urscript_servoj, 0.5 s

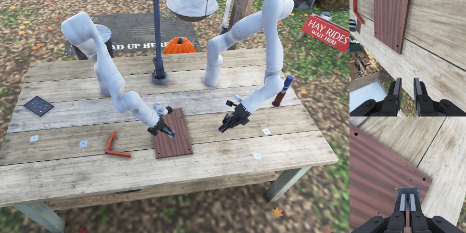R joints 3 43 -24 96 -29 37 128, 508 -5 883, -4 56 -83, 82 49 29, 4. L joints -28 39 -11 111 -56 49 48, 520 265 889, 21 -68 -70, -19 67 -71, 18. Camera 1171 -114 1844, -61 12 -78, 15 99 3
servoj([0.0520, 0.7510, -0.4216, 1.6798, -0.4989, 0.6480, 2.2341]) # right
rq_move(243) # right
servoj([-0.4874, 0.6806, -0.1938, 1.9351, -0.9785, 0.8473, 0.8353]) # left
rq_move(202) # left

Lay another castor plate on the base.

servoj([0.3552, 0.7971, -0.2262, 1.4677, -0.1220, 0.7752, 2.2917]) # right
rq_move(255) # right
servoj([-0.3094, 0.7052, -0.0245, 1.6139, -0.5098, 0.8854, 0.8297]) # left
